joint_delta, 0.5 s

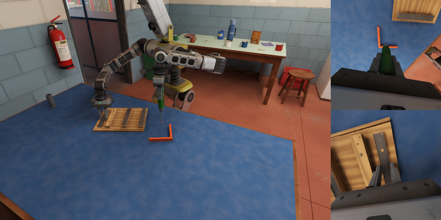R joints 66 15 -74 66 -115 75 4, 563 -41 24, 17 18 -97, 70 -72 -1, 24. L joints 118 68 -100 105 -76 102 -19, 401 339 267, 0 0 -100, -83 -56 0, 28. Torso joints 359. Base. Camera 977 959 734, -59 -60 -55, -71 70 -1

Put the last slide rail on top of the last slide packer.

R533512512545517547526476 L501500501501500501500472
